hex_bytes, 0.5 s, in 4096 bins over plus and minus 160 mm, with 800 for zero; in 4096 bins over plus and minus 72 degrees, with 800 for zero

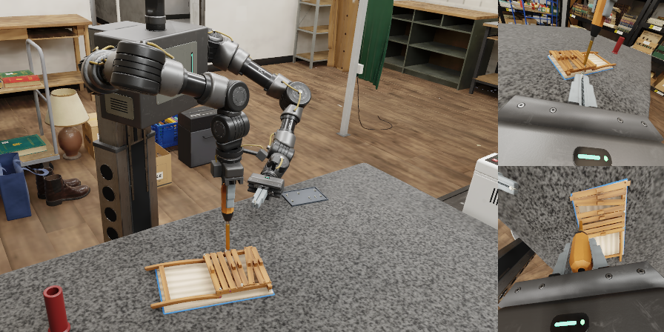R -25 624 1058, 0 100 0, 30 0 -95, 31. L 59 729 1219, -34 16 -93, -94 0 34, 2. Base. Camera 829, 2 44 90, 100 -5 0

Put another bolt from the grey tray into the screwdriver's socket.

7FA8037D9800800800FFF800800800800800800F8C800800800
